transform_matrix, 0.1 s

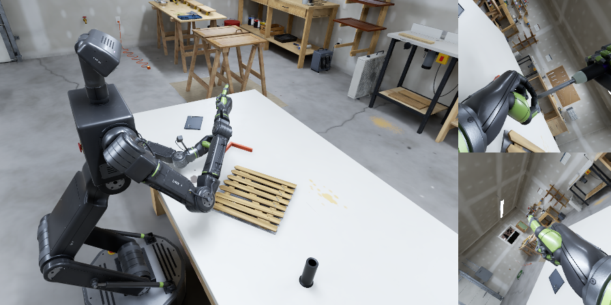R 500 104 351, -18 98 11, 98 16 15, 0, tips 67 94 79, 22 35 66, 6 32 58, -12 29 54, -27 35 68. L 519 43 144, 79 -56 25, -58 -81 0, 0, tips 18 -40 106, 19 -53 108, 6 -44 69, -10 -41 61, -21 -40 55. Base. Camera -54 -1002 942, 41 70 -59, 88 -48 4
right matrix: -0.126 0.976 -0.178 0.500 -0.137 0.161 0.977 0.104 0.983 0.147 0.114 0.351; gripper: 0.000; thumb: 0.067 0.094 0.079; index: 0.022 0.035 0.066; middle: 0.006 0.032 0.058; ring: -0.012 0.029 0.054; little: -0.027 0.035 0.068
left matrix: -0.198 -0.580 0.790 0.519 0.145 -0.814 -0.562 0.043 0.969 0.004 0.245 0.144; gripper: 0.000; thumb: 0.018 -0.040 0.106; index: 0.019 -0.053 0.108; middle: 0.006 -0.044 0.069; ring: -0.010 -0.041 0.061; little: -0.021 -0.040 0.055
base: 0.000 0.000 0.000

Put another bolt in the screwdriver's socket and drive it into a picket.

right matrix: -0.126 0.976 -0.179 0.501 -0.132 0.162 0.978 0.104 0.983 0.147 0.109 0.352; thumb: 0.065 0.095 0.079; index: 0.022 0.038 0.061; middle: 0.005 0.036 0.056; ring: -0.012 0.031 0.050; little: -0.027 0.036 0.065
left matrix: -0.198 -0.580 0.790 0.518 0.145 -0.814 -0.562 0.043 0.970 0.003 0.245 0.144; thumb: 0.018 -0.042 0.105; index: 0.019 -0.052 0.107
